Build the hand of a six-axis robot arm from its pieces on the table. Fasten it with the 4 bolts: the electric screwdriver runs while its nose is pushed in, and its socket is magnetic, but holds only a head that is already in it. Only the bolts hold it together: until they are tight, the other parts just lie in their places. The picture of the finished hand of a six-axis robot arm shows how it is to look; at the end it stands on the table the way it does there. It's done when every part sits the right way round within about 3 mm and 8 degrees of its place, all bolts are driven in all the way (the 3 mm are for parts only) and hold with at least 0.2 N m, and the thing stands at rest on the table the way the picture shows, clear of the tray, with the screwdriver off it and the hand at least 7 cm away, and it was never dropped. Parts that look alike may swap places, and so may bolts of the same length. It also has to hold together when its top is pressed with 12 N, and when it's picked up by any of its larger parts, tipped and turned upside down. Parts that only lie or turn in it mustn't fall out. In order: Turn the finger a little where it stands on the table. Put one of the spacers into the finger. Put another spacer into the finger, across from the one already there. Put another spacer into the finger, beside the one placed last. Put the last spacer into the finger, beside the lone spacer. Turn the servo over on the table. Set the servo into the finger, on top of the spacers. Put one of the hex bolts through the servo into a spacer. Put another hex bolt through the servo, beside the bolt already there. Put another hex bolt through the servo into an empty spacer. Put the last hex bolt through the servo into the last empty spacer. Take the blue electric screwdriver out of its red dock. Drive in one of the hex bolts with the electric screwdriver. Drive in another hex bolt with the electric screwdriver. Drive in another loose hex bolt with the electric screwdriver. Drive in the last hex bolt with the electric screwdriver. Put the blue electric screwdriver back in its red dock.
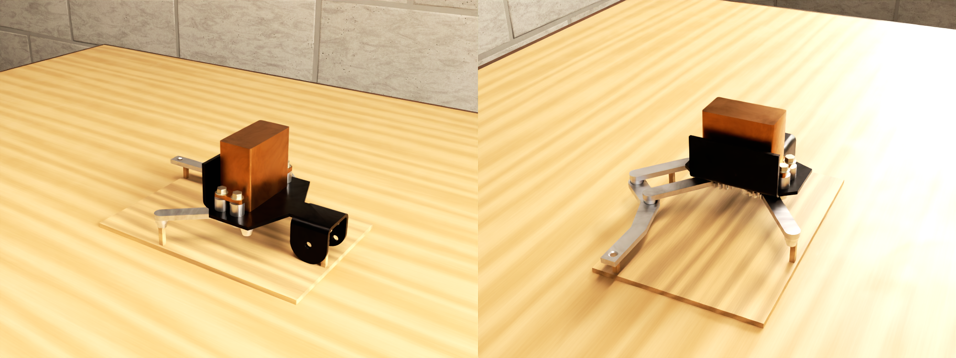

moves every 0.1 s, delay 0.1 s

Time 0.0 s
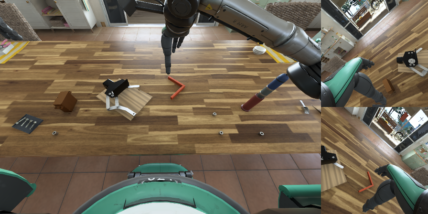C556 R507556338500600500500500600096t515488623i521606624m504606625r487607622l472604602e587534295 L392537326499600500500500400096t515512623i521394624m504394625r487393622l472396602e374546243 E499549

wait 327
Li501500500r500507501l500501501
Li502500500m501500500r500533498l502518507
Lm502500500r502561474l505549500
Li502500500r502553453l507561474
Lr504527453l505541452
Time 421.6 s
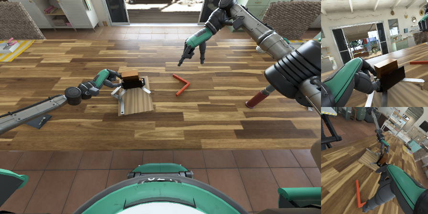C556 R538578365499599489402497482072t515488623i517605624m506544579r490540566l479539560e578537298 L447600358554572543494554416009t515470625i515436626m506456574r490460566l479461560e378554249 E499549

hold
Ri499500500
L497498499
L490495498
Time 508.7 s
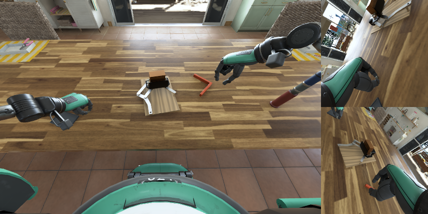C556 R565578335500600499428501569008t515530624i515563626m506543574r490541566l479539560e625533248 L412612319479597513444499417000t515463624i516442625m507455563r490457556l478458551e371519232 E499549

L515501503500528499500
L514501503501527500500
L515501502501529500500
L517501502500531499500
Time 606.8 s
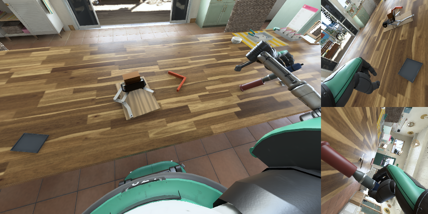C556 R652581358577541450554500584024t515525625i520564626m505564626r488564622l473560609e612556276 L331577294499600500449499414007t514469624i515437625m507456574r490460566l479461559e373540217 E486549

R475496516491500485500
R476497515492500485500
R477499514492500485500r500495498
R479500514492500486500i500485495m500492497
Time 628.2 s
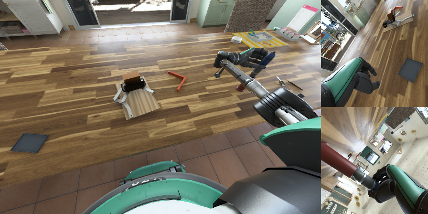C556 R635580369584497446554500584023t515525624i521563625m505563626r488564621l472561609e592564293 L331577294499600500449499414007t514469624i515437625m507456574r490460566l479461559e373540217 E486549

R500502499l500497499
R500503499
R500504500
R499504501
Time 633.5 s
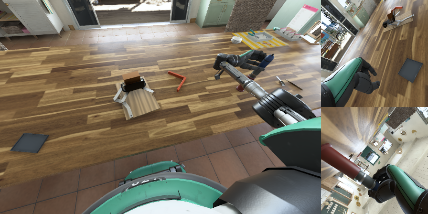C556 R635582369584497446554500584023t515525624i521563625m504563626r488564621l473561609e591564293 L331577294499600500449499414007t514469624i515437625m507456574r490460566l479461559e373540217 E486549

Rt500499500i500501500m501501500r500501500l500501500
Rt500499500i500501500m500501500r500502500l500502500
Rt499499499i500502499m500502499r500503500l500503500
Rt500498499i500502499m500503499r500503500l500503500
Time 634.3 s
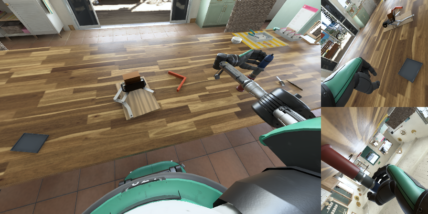C556 R635582369584498446554500584043t515517624i521575625m505574625r488574622l473573609e591564294 L331577294499600500449499414007t514469624i515437625m507456574r490460566l479461559e373540217 E486549

Rr500512500l500512499
hold
hold
hold
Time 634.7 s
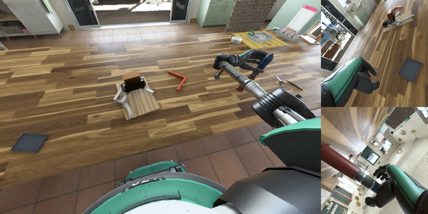C556 R635582369584498446554500584070t515504624i521589625m505589625r487589622l473591608e591564294 L331577294499600500449499414007t514469624i515437625m507456574r490460566l479461559e373540217 E486549

Rl500499501
hold
Rl500501500
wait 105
R499500500
R493500504
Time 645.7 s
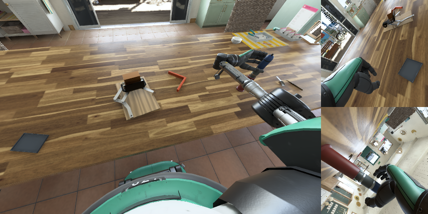C556 R635582369584498446554500584070t515504624i521589625m505589625r487590622l473592608e591564294 L331577294499600500449499414007t514469624i515437625m507456574r490460566l479461559e373540217 E486549

R486500509
R480499513
R477499514
R474496514504498503500
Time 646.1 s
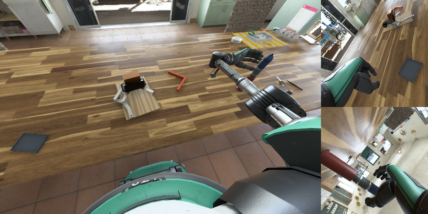C556 R629582373584498446554500584070t515504624i521589625m505589625r487590622l473592608e587564297 L331577294499600500449499414007t514469624i515437625m507456574r490460566l479461559e373540217 E486549

R473492512509495508500
R477487506514493513500
R483483498517492516500
R487481495519491518500
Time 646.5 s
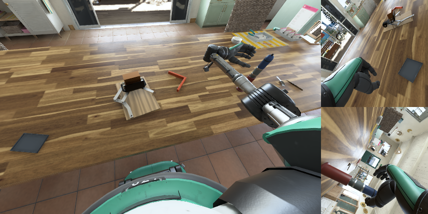C556 R619579377587516453549494587070t515504624i521589625m505589625r487590622l473592608e584564298 L331577294499600500449499414007t514469624i515437625m507456574r490460566l479461559e373540217 E486549

R488481494519491518500
R488481494519491518500
R488481494519492518500
R489481494519492518500
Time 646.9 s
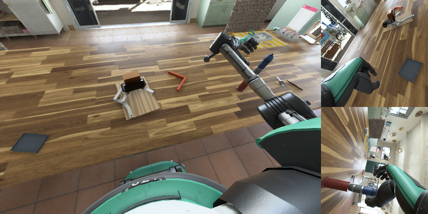C556 R614573376584548473540481590070t515504624i521589625m505589625r487590622l473592608e594565290 L331577294499600500449499414007t514469624i515437625m507456574r490460566l479461559e373540217 E486549

R490482493519491518500
R493482492519491518500e522498477
R495482492519491519500
R497482491519492519500
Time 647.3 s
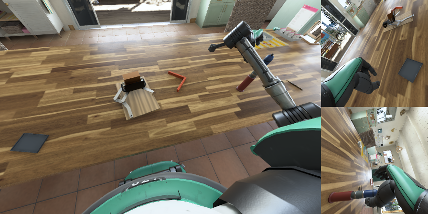C556 R610567374570571499535466587070t515504624i521589625m505589625r488590622l473592608e603566282 L331577294499600500449499414007t514469624i515437625m507456574r490460566l479461559e373540217 E486549

R499482489519492518500
R503482488519491518500
R507482487519491518500
R513482485519491518500
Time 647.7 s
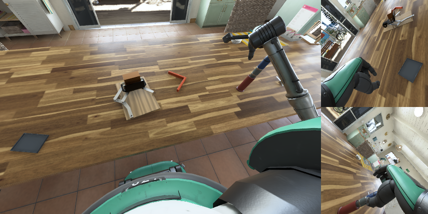C556 R609560371549583529535452580070t515504624i521589625m505589625r488590622l473592608e610567269 L331577294499600500449499414007t514469624i515437625m507456574r490460566l479461559e373540217 E486549

R519481483519491518500
R528481480518491518500
R536481478518492518500
R540483476518493518500
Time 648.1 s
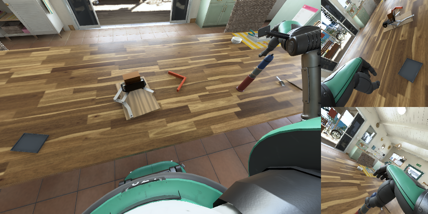C556 R616553365522581555539441571070t515504624i521589625m505589625r488590622l473592608e607577254 L331577294499600500449499414007t514469624i515437625m507456574r490460566l479461559e373540217 E486549

R541486477518493519500
R538492479516493521500
R535499483513493523500
R530507489510493525500
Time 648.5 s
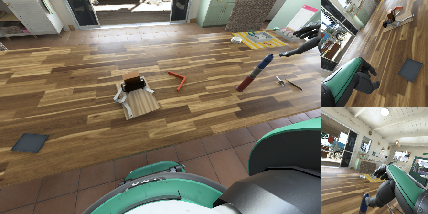C556 R631548357495567574549437561070t515504624i521589625m505589625r488590622l473592608e602584245 L331577294499600500449499414007t514469624i515437625m507456574r490460566l479461559e373540217 E486549

R525515495507494526500
R522520499505494527500
R521522501504494527500
R522522501503494527500
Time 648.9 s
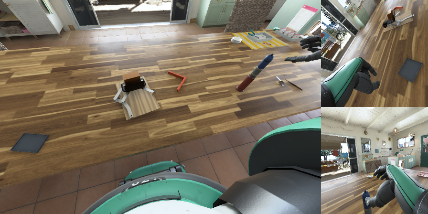C556 R640553355465552578564452560070t515504624i521589625m505589625r488590622l473592608e599586245 L331577294499600500449499414007t514469624i515437625m507456574r490460566l479461559e373540217 E486549

R523522501503494527500
R523521502503494527500
R523521503503495527500
R522522503503495527500
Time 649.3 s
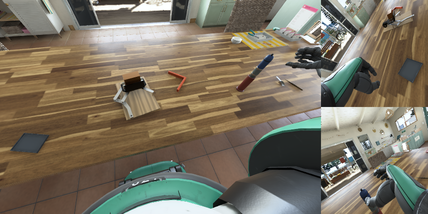C556 R648561355442530576572476565070t515504624i521589625m505589625r488590622l473592608e599585250 L331577294499600500449499414007t514469624i515437625m507456574r490460566l479461559e373540217 E486549

R521521503503495526500
R518518502503495522500
R514513502502496516500
R507508501501498509500
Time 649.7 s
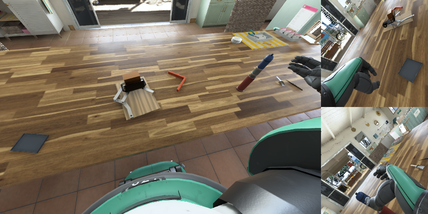C556 R655568356431504572572497569070t515504624i521589625m505589625r488590622l473592608e601582258 L331577294499600500449499414007t514469624i515437625m507456574r490460566l479461559e373540217 E486549

hold
hold
hold
hold
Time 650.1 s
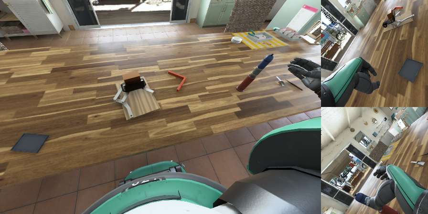C556 R656569356430501571571500570070t515504624i521589625m505589625r488590622l473592608e602580260 L331577294499600500449499414007t514469624i515437625m507456574r490460566l479461559e373540217 E486549

hold
Rt505504501
Rt530520500i501497496m500499498r500499499l500499500
Rt551545487i501491489m500497493r500498497l499494501
Rt547566468i501490484m500498491r499491490l498485497
Rt517570457i501496485m500499491r499492488l497481488
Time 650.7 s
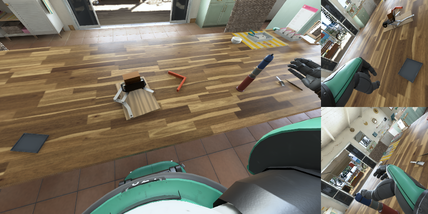C556 R656569356430501571571500570046t548524623i522583620m505587622r488589620l473589609e602580260 L331577294499600500449499414007t514469624i515437625m507456574r490460566l479461559e373540217 E486549

Rt498548467i501501492r500493489l497483483
Rt492523484i501503497m500498496l497495487
Rt495506497r500499497
Rt496501501
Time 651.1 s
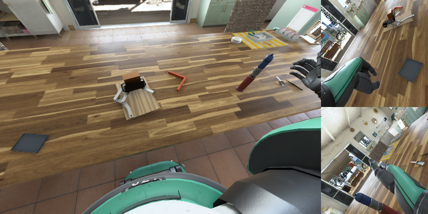C556 R656570356430501571571500570000t568594580i523580606m505585613r487578607l470567593e602580260 L331577294499600500449499414007t514469624i515437625m507456574r490460566l479461559e373540217 E486549

Rt498501500
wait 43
R499500501
R493500506
R487500513
